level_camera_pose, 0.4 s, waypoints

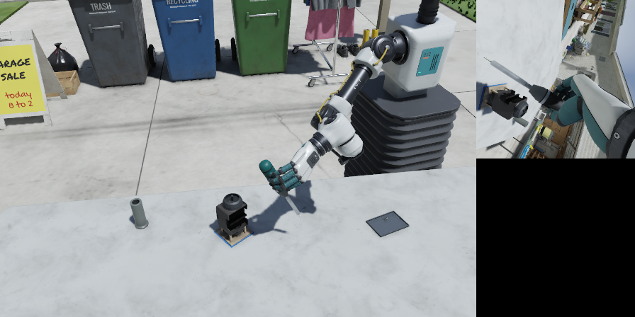R 69 735 922, -85 48 21, -16 14 -98, 30, tips 16 29 124, 21 74 125, 4 74 125, -13 74 122, -28 72 109. Base. Camera 1750, -3 58 81, 100 6 0
R517684480415548521484514402030t500500500i500500500m500500500r500500500l500500500 B500500500

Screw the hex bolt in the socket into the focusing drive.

R502669486407521531470507405015t501528489i499480495m500494498r500496499
